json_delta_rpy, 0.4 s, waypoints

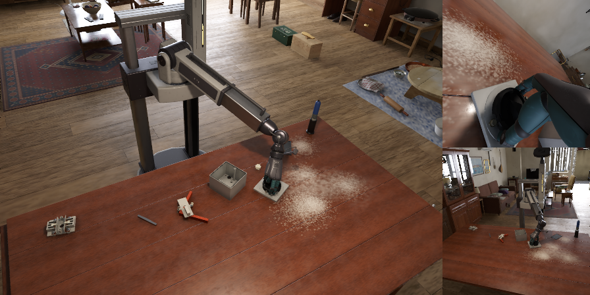R 741 183 791, -9 -10 -99, 82 -58 -1, 87, tips 15 -6 122, 24 96 121, 6 96 123, -8 29 64, -17 31 56. Base. Camera 1515 -552 1919, -65 38 -66, 48 88 3

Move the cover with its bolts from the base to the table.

{"arm": {"position": {"x": -0.2, "y": 0.0, "z": -0.1}, "rotation": {"roll": 0.1, "pitch": 0.1, "yaw": 0.0}, "grip": 1.00, "thumb": {"thumb_x": 0.0, "thumb_y": -4.0, "thumb_z": 0.0}, "index": {"index_x": -0.1, "index_y": 8.7, "index_z": -2.2}, "middle": {"middle_x": 0.0, "middle_y": 8.6, "middle_z": 0.0}, "ring": {"ring_x": -0.6, "ring_y": 1.0, "ring_z": 6.2}, "little": {"little_x": 0.0, "little_y": -1.1, "little_z": 9.8}}, "base": {"forward": 0.1, "left": -0.2, "turn_left": 0.0}}
